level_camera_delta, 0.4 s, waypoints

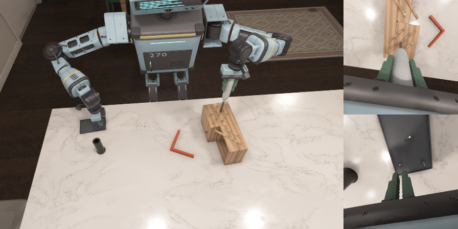R -406 1114 773, 0 100 -1, -17 0 98, 7. L 260 847 784, -9 99 -14, -99 -11 -10, 32. Base. Camera 1166, -1 80 60, 100 1 0

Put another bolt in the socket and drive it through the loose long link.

R500499500500500500501 L489498484511500493469 B500500500
